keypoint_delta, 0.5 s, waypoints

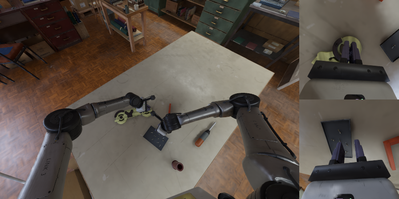R 64 665 139, -27 96 3, 51 12 85, 30. L -15 684 288, 51 86 2, 4 0 -100, 6. Base. Head -16 62. Camera 734, 0 88 47, 100 0 0

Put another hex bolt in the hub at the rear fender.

R481537473515508510497496519 L500500500500500506500500494 B500500500
